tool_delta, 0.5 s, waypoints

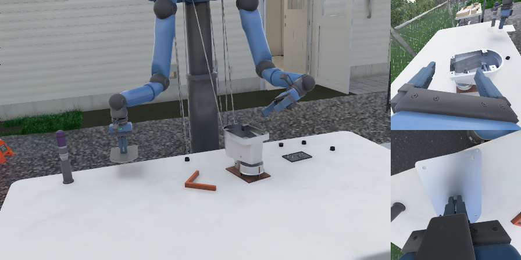R -359 617 1678, 1 100 -2, 99 -1 15, 7. L 290 452 1608, -78 38 -50, -36 38 85, 94. Base. Camera 1480, -2 31 95, 100 6 0

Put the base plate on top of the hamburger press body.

R491501503500501500493 L491493506499500499500 B503500500
